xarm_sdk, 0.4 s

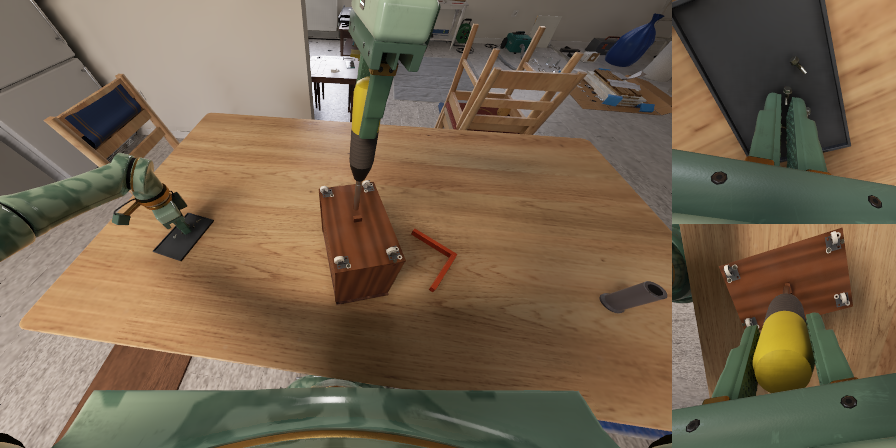R 438 -37 407, -1 9 -100, 99 13 0, 37. L 536 447 19, 0 0 -100, 75 66 0, 7. Base. Head 0 54. Camera 157 0 562, 59 0 -81, 0 -100 0
right.set_servo_cartesian([438.3, -37.2, 407.3, -179.9, -5.5, 97.7])
right.set_gripper_position(286)
left.set_servo_cartesian([535.9, 446.6, 19.0, -180.0, 0.0, 131.2])
left.set_gripper_position(53)
base.move(0.0, 0.0, 0.0)
head.move(0.0, 53.9)

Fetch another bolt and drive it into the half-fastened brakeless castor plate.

right.set_servo_cartesian([438.1, -37.3, 408.6, -180.0, -5.5, 97.7])
right.set_gripper_position(0)
left.set_servo_cartesian([536.4, 446.1, 13.4, -180.0, 0.0, 131.1])
left.set_gripper_position(65)
base.move(-0.2, 0.0, 0.0)
head.move(0.0, 53.8)
